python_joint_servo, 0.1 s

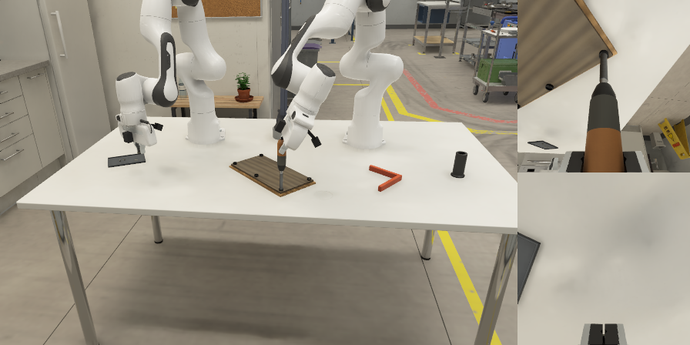R joints -22 6 1 156 11 18 4, 432 -506 853, 2 5 -100, 58 81 6, 2. L joints 22 17 9 126 48 26 -92, 566 44 933, 8 -47 -88, 98 18 0, 30. Camera 1842 161 1439, -90 -14 -42, -14 99 -3
right.servo_j([-0.379, 0.105, 0.011, 2.720, 0.186, 0.319, 0.071])
right.gripper.move(0.002)
left.servo_j([0.380, 0.297, 0.161, 2.202, 0.838, 0.454, -1.598])
left.gripper.move(0.030)

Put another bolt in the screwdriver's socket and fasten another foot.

right.servo_j([-0.372, 0.113, 0.058, 2.706, 0.212, 0.321, -0.066])
right.gripper.move(0.000)
left.servo_j([0.381, 0.302, 0.162, 2.204, 0.841, 0.443, -1.603])
left.gripper.move(0.000)
